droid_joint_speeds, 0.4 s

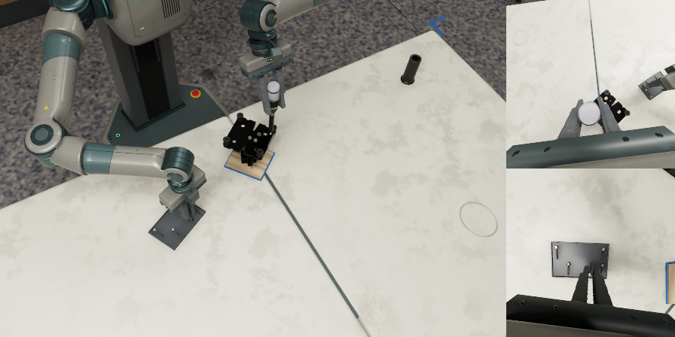R joints 79 39 -78 87 -99 95 33, 676 -263 798, 0 0 -100, -23 97 0, 10. L joints 101 22 -77 98 -97 99 -110, 655 48 1034, 34 -3 -94, -9 -100 0, 33. Torso joints 583. Base. Camera 1322 -527 2128, -42 32 -85, 59 81 1

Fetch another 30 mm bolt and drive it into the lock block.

[0.00, 0.00, 0.00, 0.00, 0.00, 0.00, 0.00, 0.92, -0.03, 0.00, -0.01, 0.01, -0.02, -0.02, 0.01, 0.86, 0.000, 0.000, 0.000, 0.000]
